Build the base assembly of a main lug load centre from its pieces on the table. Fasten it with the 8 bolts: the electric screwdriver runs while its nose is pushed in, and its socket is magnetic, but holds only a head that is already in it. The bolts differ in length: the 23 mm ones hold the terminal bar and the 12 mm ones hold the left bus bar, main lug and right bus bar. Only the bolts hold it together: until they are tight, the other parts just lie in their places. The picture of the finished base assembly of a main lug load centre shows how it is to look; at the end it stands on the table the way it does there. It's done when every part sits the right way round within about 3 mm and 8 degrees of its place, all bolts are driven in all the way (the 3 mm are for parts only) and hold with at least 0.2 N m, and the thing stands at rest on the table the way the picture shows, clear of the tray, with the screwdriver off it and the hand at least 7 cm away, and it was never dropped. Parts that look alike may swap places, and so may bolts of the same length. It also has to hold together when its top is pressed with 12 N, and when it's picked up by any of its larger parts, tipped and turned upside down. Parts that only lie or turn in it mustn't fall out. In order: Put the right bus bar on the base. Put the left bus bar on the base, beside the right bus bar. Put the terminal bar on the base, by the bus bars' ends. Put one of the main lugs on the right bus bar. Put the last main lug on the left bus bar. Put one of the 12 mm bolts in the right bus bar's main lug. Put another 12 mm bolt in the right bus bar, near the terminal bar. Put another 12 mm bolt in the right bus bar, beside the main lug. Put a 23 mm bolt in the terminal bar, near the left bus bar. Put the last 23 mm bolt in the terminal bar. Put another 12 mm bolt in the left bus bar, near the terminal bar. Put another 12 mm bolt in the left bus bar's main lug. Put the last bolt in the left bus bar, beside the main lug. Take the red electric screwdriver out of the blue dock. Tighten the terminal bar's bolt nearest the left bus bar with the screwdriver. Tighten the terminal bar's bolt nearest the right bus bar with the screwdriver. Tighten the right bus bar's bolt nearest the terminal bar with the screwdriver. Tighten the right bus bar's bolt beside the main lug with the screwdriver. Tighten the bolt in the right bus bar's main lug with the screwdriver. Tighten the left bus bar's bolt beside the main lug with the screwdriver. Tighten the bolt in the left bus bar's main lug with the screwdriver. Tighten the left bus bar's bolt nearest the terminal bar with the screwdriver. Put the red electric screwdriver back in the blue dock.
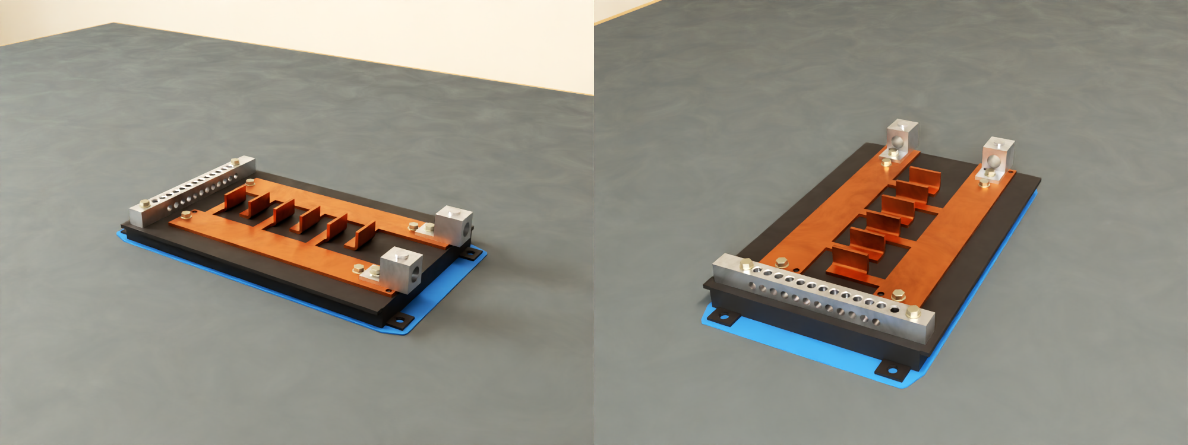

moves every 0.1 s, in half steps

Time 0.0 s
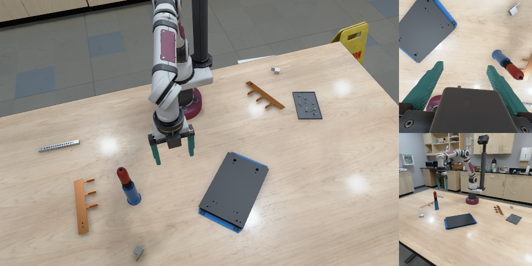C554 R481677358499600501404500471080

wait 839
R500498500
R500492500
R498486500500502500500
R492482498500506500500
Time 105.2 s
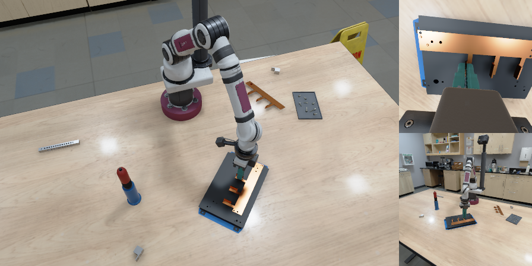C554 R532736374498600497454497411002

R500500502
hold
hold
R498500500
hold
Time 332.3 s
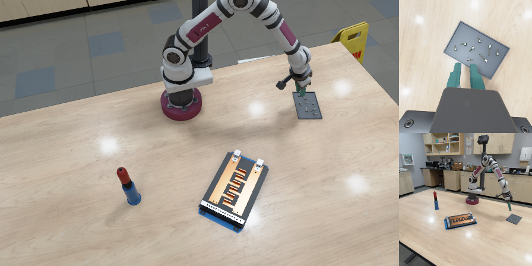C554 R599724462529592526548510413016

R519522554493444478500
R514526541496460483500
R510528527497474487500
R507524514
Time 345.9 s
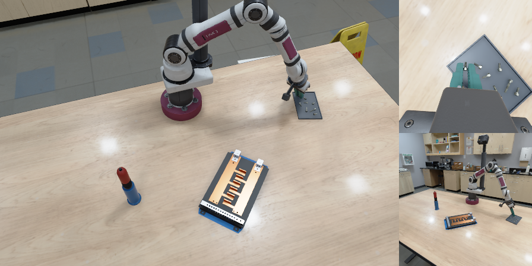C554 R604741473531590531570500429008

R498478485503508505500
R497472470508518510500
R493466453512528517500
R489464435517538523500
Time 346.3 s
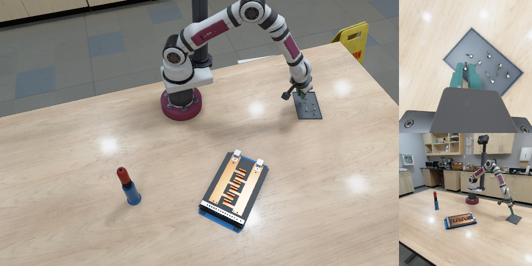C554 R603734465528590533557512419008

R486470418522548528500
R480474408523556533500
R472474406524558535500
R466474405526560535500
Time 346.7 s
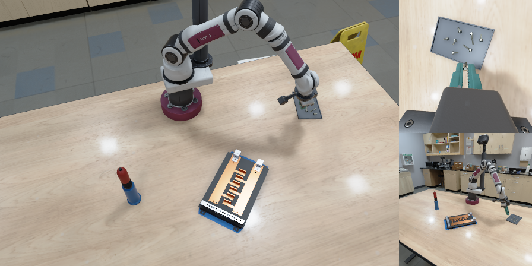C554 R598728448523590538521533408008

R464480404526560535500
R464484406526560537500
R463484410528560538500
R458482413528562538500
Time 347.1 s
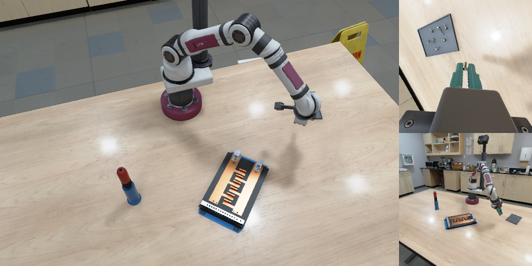C554 R590724428518587547469550419008

R452484412528562538500
R446488410530560538500
R440492417531560539500
R437496424531560541500
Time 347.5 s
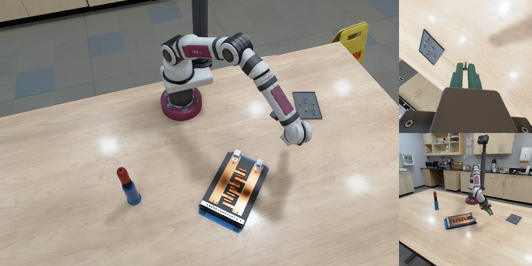C554 R576721407519579558421547461008

R432498427533560541500
R427500430535558540500
R424502433535558540500
R426504440535554540500
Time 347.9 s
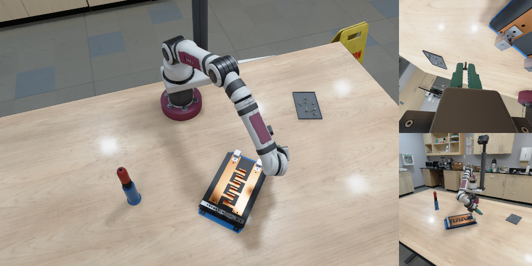C554 R562721394524570567404528504008

R433510448532548537500
R440518458527540532500
R456526470521530522500
R472532481513520514500
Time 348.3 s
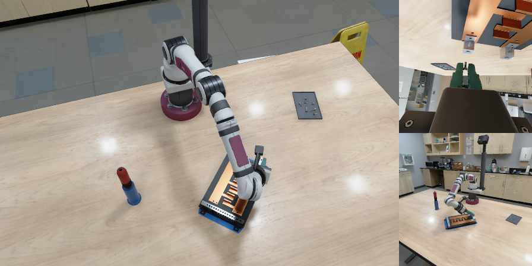C554 R549725385530561573408500538008

R486536490506510508500
R495538497
R498534500
R500526500
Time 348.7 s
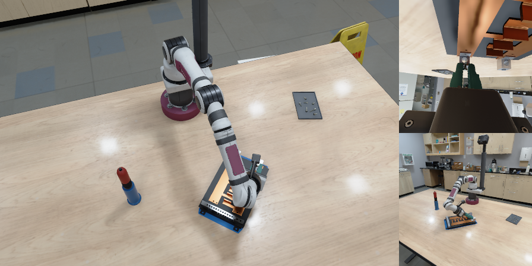C554 R548732384531560573409497541008

R500516498
R500510498
hold
hold
hold
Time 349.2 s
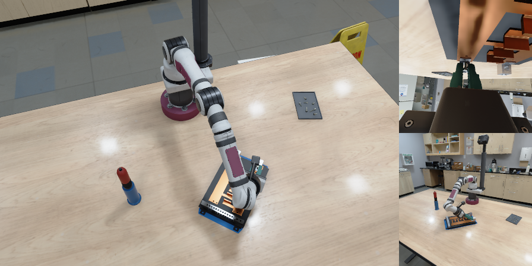C554 R548734384531561573409497541008

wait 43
R500502500
R500504498
R500506498
hold
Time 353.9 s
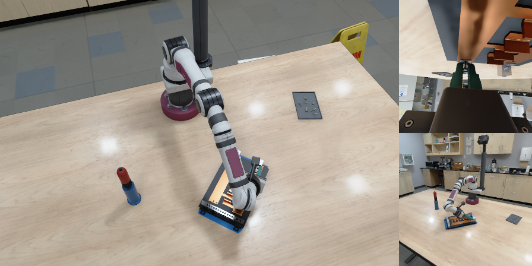C554 R548735383531561573409497541008

R500502498
R503502497
hold
R502500500
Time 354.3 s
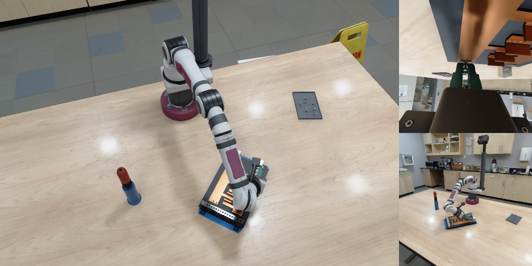C554 R548735383531561573409497541008

R501500502
hold
R499500504
hold
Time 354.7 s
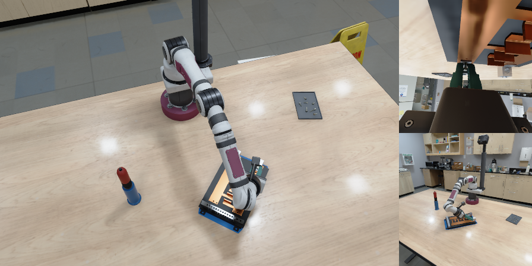C554 R548735383531561573409498541008

R497500503
R496502501
R498502500
hold
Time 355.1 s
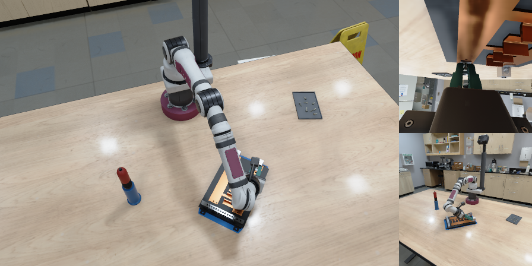C554 R547736383531561573409498541008

R500500498
hold
R502502499
R502504500
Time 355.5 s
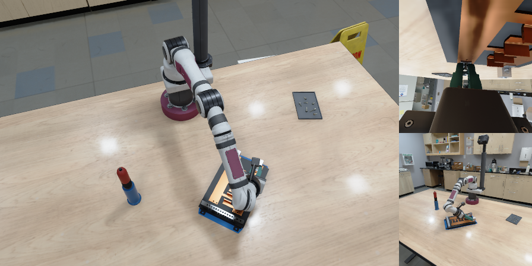C554 R548736383531561573409497541008

hold
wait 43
R500502500500500500516
hold
hold
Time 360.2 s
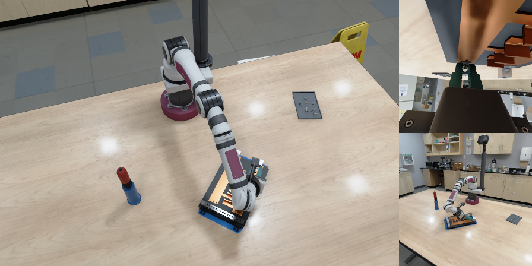C554 R548736383531560573409498541018

hold
hold
hold
hold
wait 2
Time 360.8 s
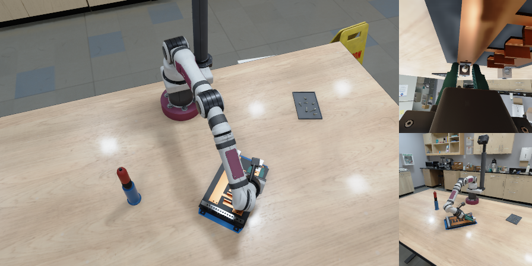C554 R548736383531561573409497541024

hold
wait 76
R500498500
R499494498
R497488495
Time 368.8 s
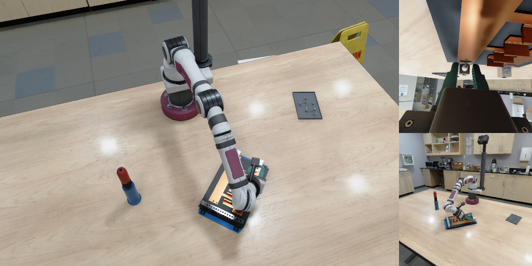C554 R548736383531561573409497541024

R500480494499496498500
R504474493496490493500
R517470498490478483500
R533468508486466474500
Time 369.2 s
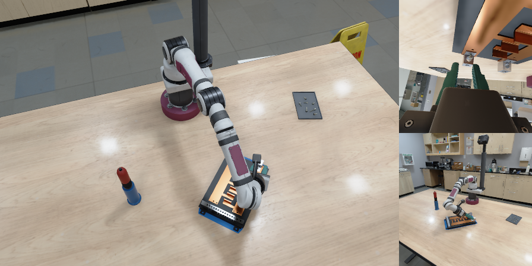C554 R550730382528562573405508530024

R548472522480452464500
R559476536478442457500
R563480543477438453500
R566482548477436451500
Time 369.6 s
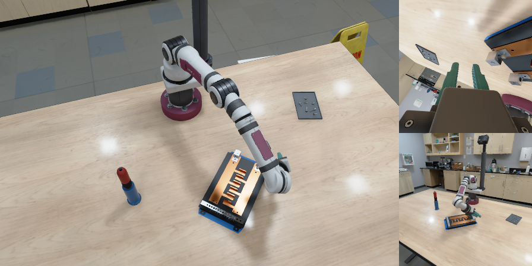C554 R563725389517567572410540484024

R565486552479434451500
R564488555481434452496
R563492559484434450500
R560494558486432451500
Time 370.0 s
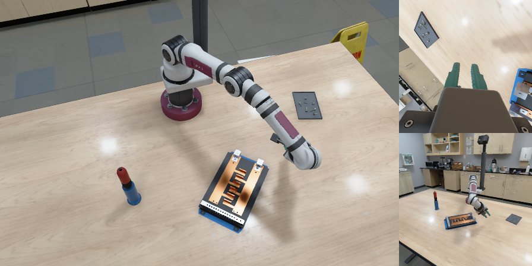C554 R577723402506573568449561439020

R559494562487430453500
R558494566489430454500
R554494571489432454500
R549494574491430454500
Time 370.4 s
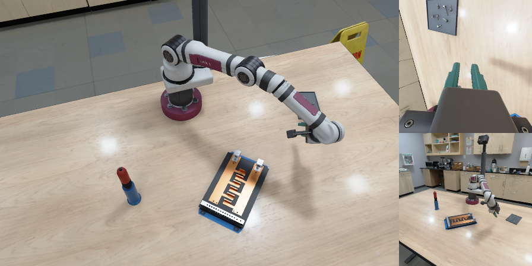C554 R590721417497578562509562422020

R547496576493428455500
R545498575495428455500
R541500576497428456500
R536500577496428458495
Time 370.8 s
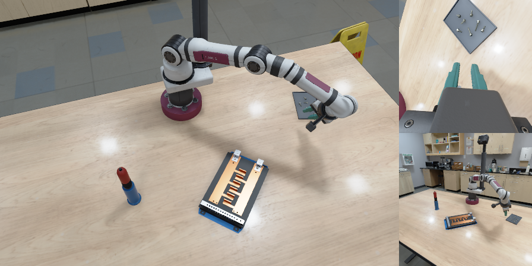C554 R599721434490583555566547442020

R536502577496426458500
R538504580498426458500
R535508583500426461500
R530510586502426461500
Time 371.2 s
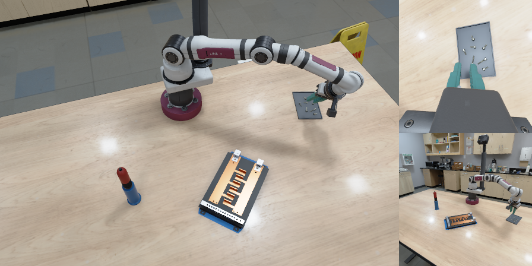C554 R606722452486587547597521489015

R523518580502432466500
R517524570501442471500
R512528552501458478500
R507528539501472486500
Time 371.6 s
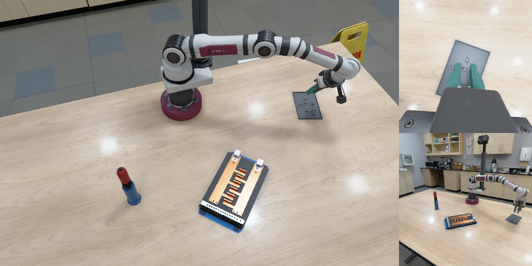C554 R609727466485589542596502528015

R503522521500486492500
R500518508
R500510502
R500504500
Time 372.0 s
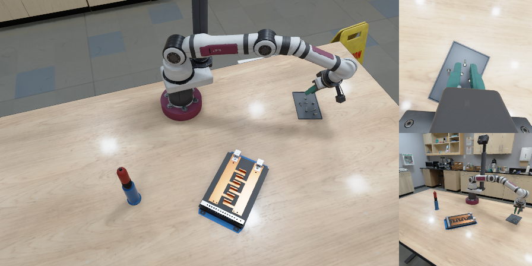C554 R609730468486590542595500532015

hold
hold
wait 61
R500504502
R499510504
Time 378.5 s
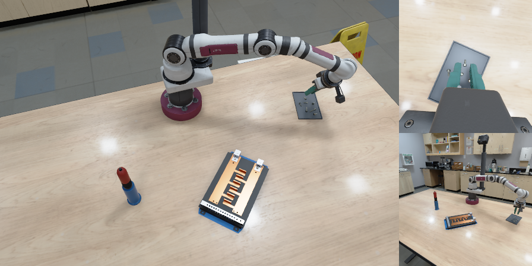C554 R609731468486590542595500532015

R499518506500502500500
R498524508
R498528508500502500500
R498530508500504500500
